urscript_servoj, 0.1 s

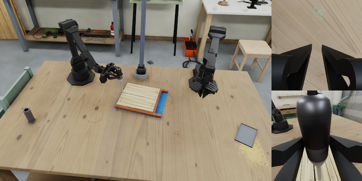R joints 51 -12 149 148 43 22, 248 -123 187, 30 94 -14, 95 -30 -1, 36. L joints 15 -8 113 0 74 148, 359 392 151, 1 0 -100, 73 69 1, 17. Camera 1300 84 1005, -74 -7 -66, -10 100 0
servoj([0.8841, -0.2155, 2.6017, 2.5759, 0.7494, 0.3849]) # right
rq_move(115) # right
servoj([0.2575, -0.1422, 1.9799, -0.0032, 1.2888, 2.5871]) # left
rq_move(191) # left

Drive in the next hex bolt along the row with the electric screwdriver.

servoj([0.8843, -0.2164, 2.6150, 2.5806, 0.7768, 0.3797]) # right
rq_move(132) # right
